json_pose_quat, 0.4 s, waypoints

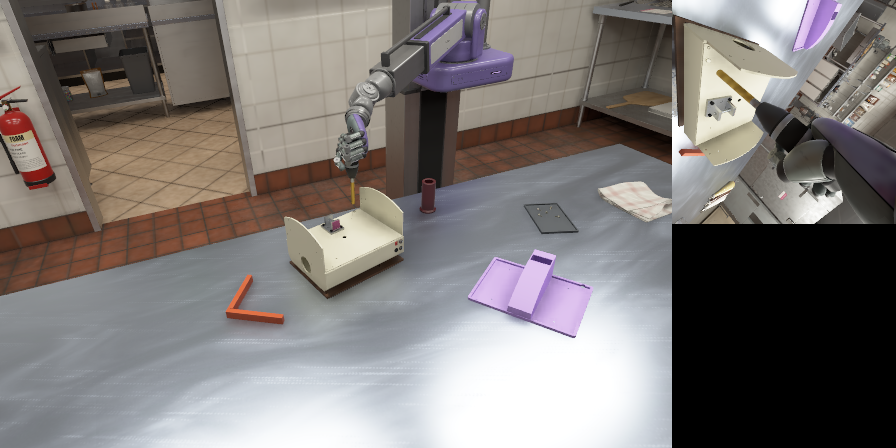R 580 -679 248, 27 -94 -20, 91 32 -27, 0, tips 36 65 102, 19 32 76, 6 29 74, -8 26 69, -19 29 64. Base. Camera 1546 -1001 711, -80 26 -53, 35 93 -6
{"arm": {"position": [0.580, -0.679, 0.248], "rotation": [0.447, 0.375, 0.680, -0.445], "gripper": 0.000, "thumb": [0.036, 0.065, 0.102], "index": [0.019, 0.032, 0.076], "middle": [0.006, 0.029, 0.074], "ring": [-0.008, 0.026, 0.069], "little": [-0.019, 0.029, 0.064]}, "base": [0.000, 0.000, 0.000]}

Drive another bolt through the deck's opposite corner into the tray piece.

{"arm": {"position": [0.588, -0.667, 0.319], "rotation": [0.440, 0.373, 0.693, -0.433], "thumb": [0.034, 0.072, 0.097], "index": [0.019, 0.031, 0.052], "middle": [0.005, 0.029, 0.072], "ring": [-0.008, 0.029, 0.052], "little": [-0.015, 0.031, 0.062]}}
